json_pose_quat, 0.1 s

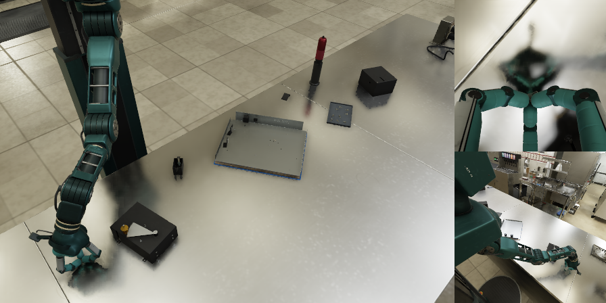R 514 -401 5, 0 1 -100, -30 96 0, 5, tips 0 -11 136, 9 5 136, -9 5 136. Base. Camera 1175 -422 932, -55 47 -69, 66 75 0
{"arm": {"position": [0.514, -0.401, 0.005], "rotation": [0.002, -0.149, 0.989, 0.003], "gripper": 0.005, "thumb": [0.000, -0.011, 0.136], "index": [0.009, 0.005, 0.136], "middle": [-0.009, 0.005, 0.136]}, "base": [0.000, 0.000, 0.000]}

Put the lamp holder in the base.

{"arm": {"gripper": 0.008, "thumb": [0.000, -0.013, 0.136], "index": [0.011, 0.006, 0.136], "middle": [-0.011, 0.006, 0.136]}}
